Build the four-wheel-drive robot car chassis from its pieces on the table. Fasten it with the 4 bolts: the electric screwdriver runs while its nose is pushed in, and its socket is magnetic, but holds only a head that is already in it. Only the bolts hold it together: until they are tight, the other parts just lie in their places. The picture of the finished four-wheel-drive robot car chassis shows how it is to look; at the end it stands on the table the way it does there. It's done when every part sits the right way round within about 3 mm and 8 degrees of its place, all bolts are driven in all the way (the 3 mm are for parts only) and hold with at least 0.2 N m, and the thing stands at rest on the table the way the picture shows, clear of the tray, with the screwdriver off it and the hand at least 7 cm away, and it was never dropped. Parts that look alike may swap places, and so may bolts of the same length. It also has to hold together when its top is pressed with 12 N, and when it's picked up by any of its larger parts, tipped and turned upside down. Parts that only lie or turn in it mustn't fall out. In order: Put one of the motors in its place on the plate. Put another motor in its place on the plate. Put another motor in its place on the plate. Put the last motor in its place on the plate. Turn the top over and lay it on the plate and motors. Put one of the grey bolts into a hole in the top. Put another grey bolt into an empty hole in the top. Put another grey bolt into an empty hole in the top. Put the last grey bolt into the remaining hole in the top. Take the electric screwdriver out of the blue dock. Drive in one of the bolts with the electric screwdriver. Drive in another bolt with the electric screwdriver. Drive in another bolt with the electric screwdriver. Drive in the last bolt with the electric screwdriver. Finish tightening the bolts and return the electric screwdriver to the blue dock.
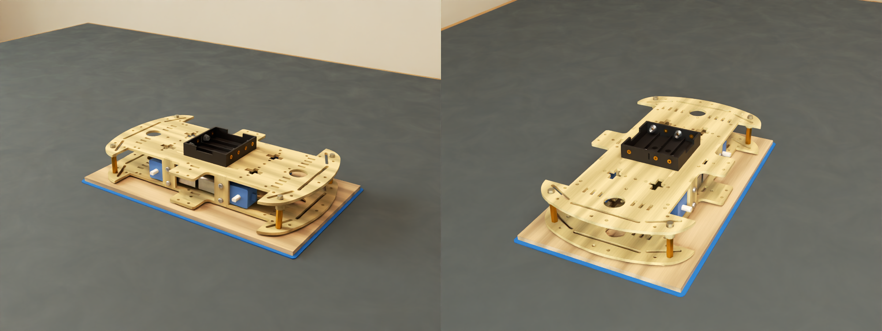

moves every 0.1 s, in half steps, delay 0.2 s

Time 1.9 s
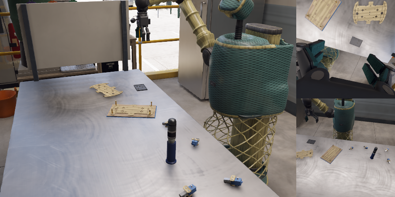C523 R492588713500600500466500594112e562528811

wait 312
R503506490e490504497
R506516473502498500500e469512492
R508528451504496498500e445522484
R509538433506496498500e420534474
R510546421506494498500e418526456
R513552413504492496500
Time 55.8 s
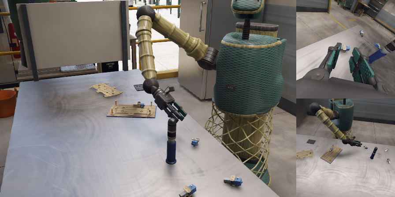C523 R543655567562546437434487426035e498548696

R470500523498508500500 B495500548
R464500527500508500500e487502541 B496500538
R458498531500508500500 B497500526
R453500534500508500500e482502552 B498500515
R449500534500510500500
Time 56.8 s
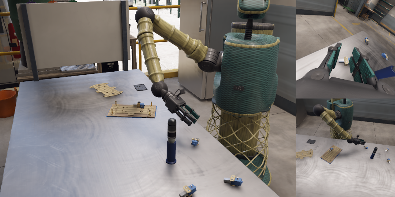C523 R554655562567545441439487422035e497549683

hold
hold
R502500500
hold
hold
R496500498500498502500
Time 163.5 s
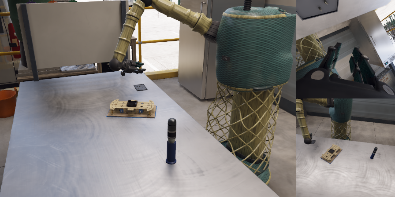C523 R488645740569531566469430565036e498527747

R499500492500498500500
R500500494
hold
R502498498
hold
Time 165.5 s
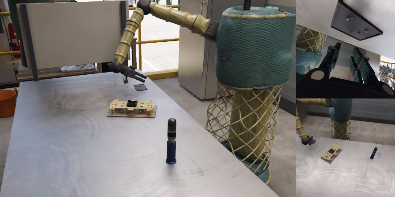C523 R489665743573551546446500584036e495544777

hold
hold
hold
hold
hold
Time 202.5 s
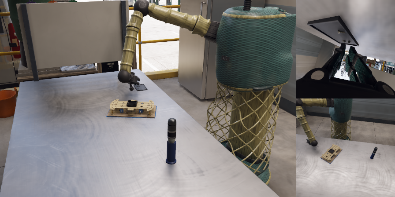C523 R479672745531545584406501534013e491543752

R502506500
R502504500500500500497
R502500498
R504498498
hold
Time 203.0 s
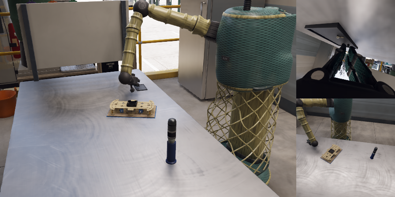C523 R480674745529545584405501532009e491544751

R502500500
R500502500
R500504500e498506506
R502504498
R502504500
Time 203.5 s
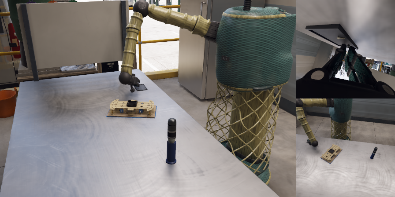C523 R480674745529545584405501532009e491544751

hold
R500502500
R500502500500500500491
hold
hold
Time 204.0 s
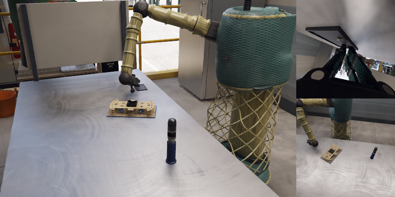C523 R480675745529545584405501532009e491545751

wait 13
R502494500
R502474502
R505454494496500504500e514462523
R515446467487502511500
R525452440480504520500
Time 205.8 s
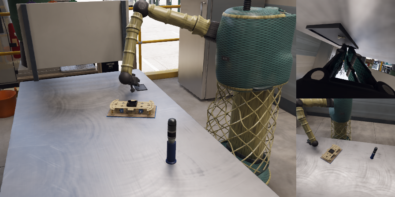C523 R480673745529545584405501532006e491543752

R529464417472506526500e524448524
R534474405466508531500
R538478403464510531500e520460528
R540480400462512529500
R538484399460514527500e518472527
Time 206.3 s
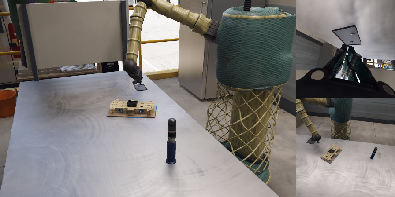C523 R486662728520566572407489536006e497529758

R538486399458514527500
R538490401458514527500e514480519
R538492399458514525500
R538496401458516524500e506490505
R536498401456516522500
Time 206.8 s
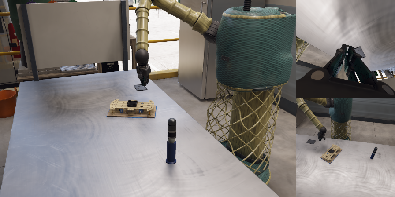C523 R496657701505591542417480552006e502521762

R534498399453516520500e502496496
R532500401455516518500e497502490
R533506407457516516500
R527512418461512513500e488516479
R521522440471508508500
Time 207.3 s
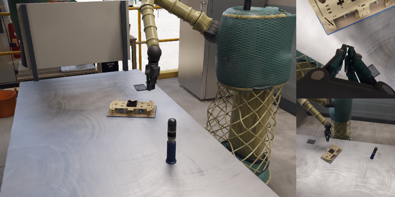C523 R506657674489599505429488570006e503518759

R513532461480506506500
R505534482
R501528492
hold
R500504500
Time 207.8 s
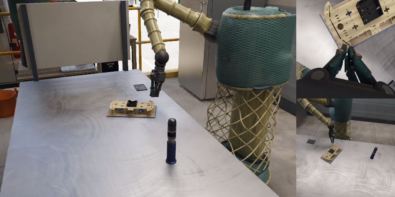C523 R510663660481597484435499576006e499524753

hold
hold
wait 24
R502502500
R502504500500500498500
R502506498
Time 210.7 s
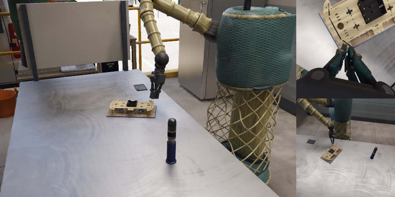C523 R510665660481597484435499576006e499525752

R502508498502500498500
R502506498
R500504498
R500504500
R500504502
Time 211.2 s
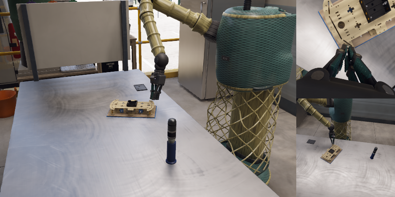C523 R511667659482597485435500576006e498526751

R502504500
hold
R500502498
R498504498
hold
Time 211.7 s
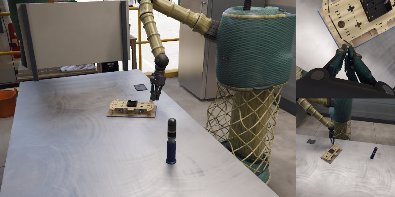C523 R511667660482597485435500576006e498527750

hold
R498504500502502498500
hold
hold
R498506500500500500500
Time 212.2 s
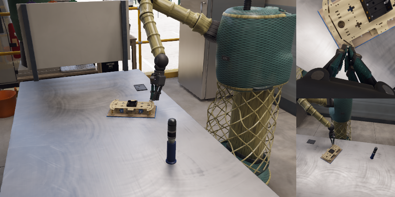C523 R511667659483597485436500576006e498527750

hold
hold
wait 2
R496504498
hold
R498504498
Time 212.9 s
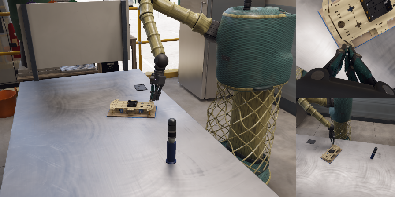C523 R511667660482597485435500576006e498527750

R502502498
hold
R504498498
R504498500
R502500502
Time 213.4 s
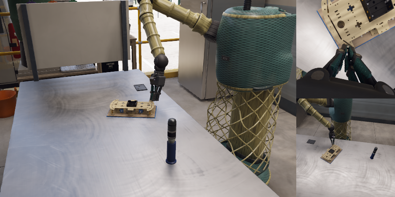C523 R511668659482597485436500577006e497527750

R500500504
R500500504
hold
R500500502
R498500500
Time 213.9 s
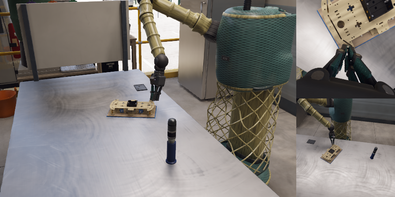C523 R511668660483597485436500576006e497527750

hold
R498500498
R500500498
R502500498
hold
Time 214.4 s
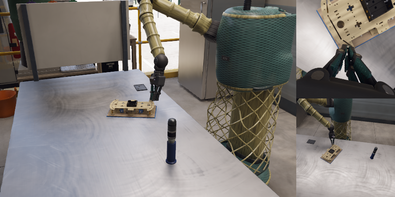C523 R510668660483597485436500576006e498527750

R502500500
hold
hold
hold
hold
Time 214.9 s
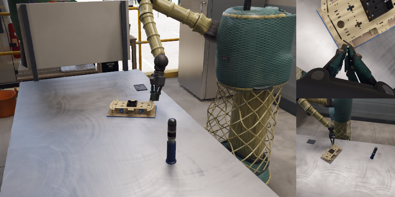C523 R511668660483597485436500577006e497527750

hold
hold
hold
hold
hold
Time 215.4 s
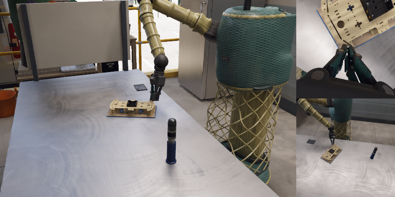C523 R511668660483597485436500577006e497527750

hold
hold
hold
hold
hold
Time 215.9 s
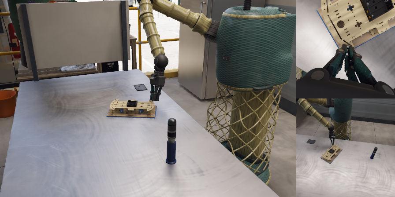C523 R511668660483597485436500577006e497527750

hold
hold
hold
hold
hold
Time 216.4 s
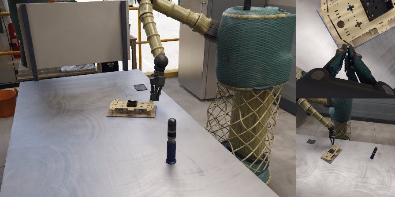C523 R511668660483597485436500577006e497527750

hold
hold
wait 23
R502500500500500500514
R502500500500500500508
hold
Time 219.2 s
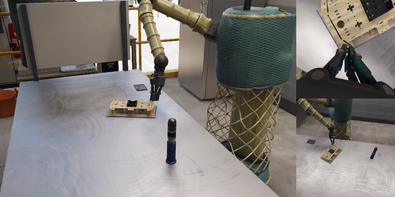C523 R511668660483597485436500577007e497527750

hold
R500498500
R502482500e505492510
R502464502
R494454525507500493500e519468539
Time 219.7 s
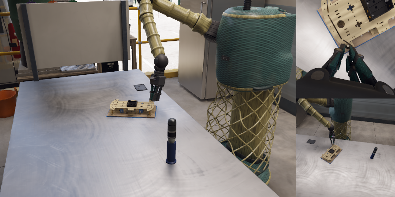C523 R511668660483597485436500577014e497527750

R482452554515500483500
R474464580522500474500e517488583
R472480595525502468500
R470494599529502464500e500532576
R466498595531500463500
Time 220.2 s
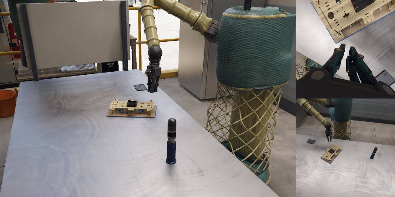C523 R507657673496600497436500577014e502521763

R466500599531500463500e494538549
R466500603531502463522
R468502605531502463500e492532527
R468504603531500463500
R468506601531500465500e488530503
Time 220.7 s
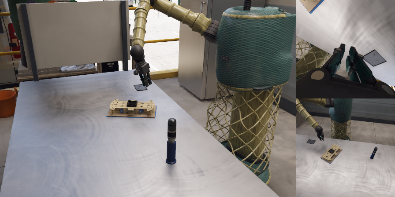C523 R498657700529593522437501578023e502530780

R468506599531500465500
R468510601531500465500e485532487
R466514601531500465500
R466518597529500468500e478538478
R469520587528498470500
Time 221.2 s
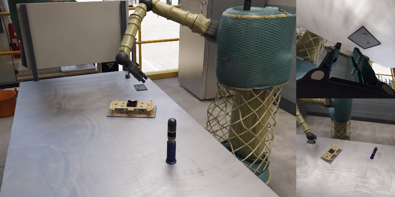C523 R489659727557570543438501579036e499538783

R478526570522498476500
R486534551517498483500e482542475
R492536531511498491500
R499534514
R500520502
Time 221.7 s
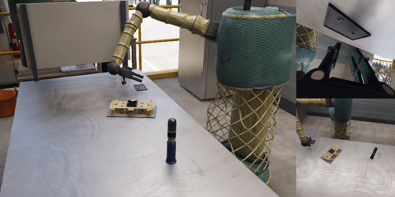C523 R483666746570546554438501579036e494548777

hold
R502500498500500500500
hold
hold
hold
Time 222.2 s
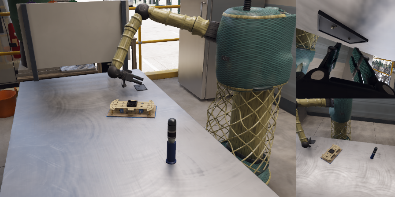C523 R483670747570545555438500578036e492551774

hold
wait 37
R500500500500500500482
R500502500
R502504498
R502508496500504498500
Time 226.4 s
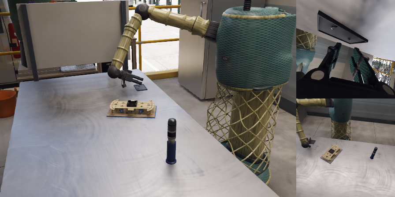C523 R483670747570545555438500578036e492552774

R502510496500506498500
R502512500
R502512500
R502512498
R502510498e498512502
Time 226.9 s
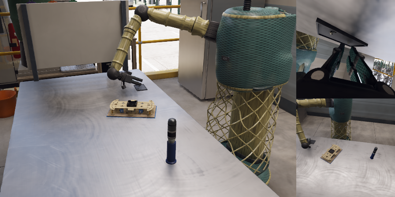C523 R483672746572544553440501580018e492554773

R502508498
R502506500
hold
R502502500500502500482
hold
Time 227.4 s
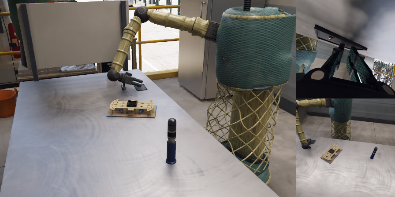C523 R483675746572544554440500580018e491556773

hold
hold
hold
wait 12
R502486498
R502464496
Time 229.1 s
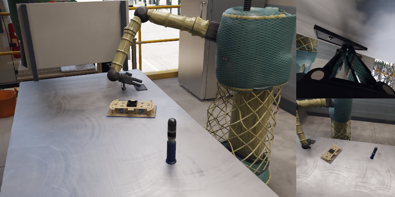C523 R483675746572544553441500581006e491556773

R506448475501500508500
R514446445504504520500e512450497
R517454418504506530500
R522464404505508536500e510444469
R524474398503512540500
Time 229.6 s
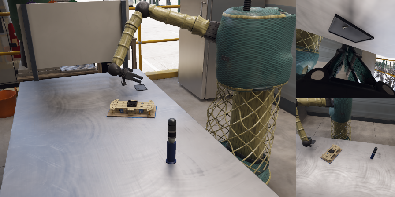C523 R485665738568551552442493581006e493548774

R526478398501514540500
R526482398499514540500e512448451
R528484397499514540500e514452451
R528486395499516540500
R525488394497518538500e517452436
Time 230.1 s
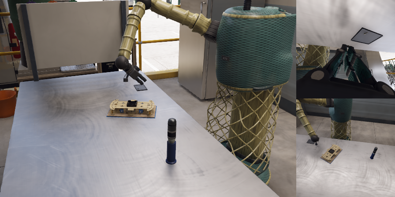C523 R491658711551571548457472586006e496533762

R523488394495520539500
R522490398493520539500e525452432
R520490398491520539500
R520494398491520537500e530456421
R520496396491522537500
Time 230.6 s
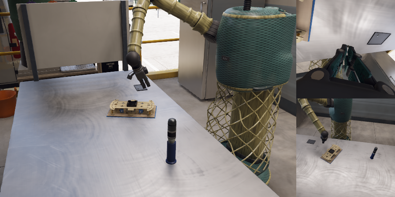C523 R498656683529587539484464592006e501520743

R519498394489522535500e539460409
R523500392487522535500
R528504395485522535500e556464397
R526508396483522536500
R522508398483522534500e569470390
